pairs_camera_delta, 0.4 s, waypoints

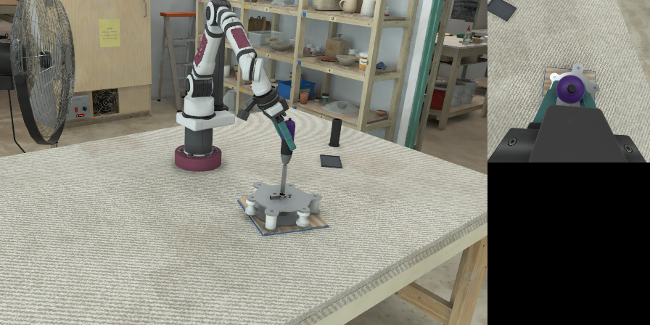R 127 -55 1342, 43 76 49, 33 37 -87, 34. Camera 1419, 6 -93 -37

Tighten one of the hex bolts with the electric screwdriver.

position x=+0 y=+6 z=+3 rotation rx=-0.1 ry=+0.0 rz=+0.0 grip=-15
